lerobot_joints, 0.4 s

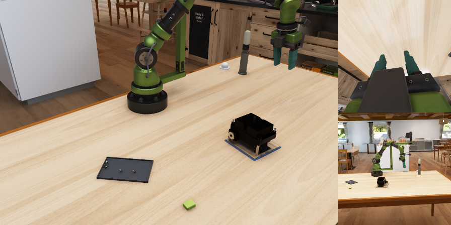R joints -56 34 -24 72 -136 -83 -30, 388 355 203, 5 15 -99, -99 11 -4, 52. Camera 875 -647 553, -66 58 -48, 66 75 0
{"j1.pos": -55.5, "j2.pos": 33.8, "j3.pos": -24.4, "j4.pos": 71.5, "j5.pos": -136.1, "j6.pos": -83.4, "j7.pos": -29.7, "grip.pos": 55}

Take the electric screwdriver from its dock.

{"j1.pos": -54.9, "j2.pos": 36.8, "j3.pos": -18.2, "j4.pos": 63.7, "j5.pos": -131.6, "j6.pos": -90.6, "j7.pos": -3.8, "grip.pos": 55}
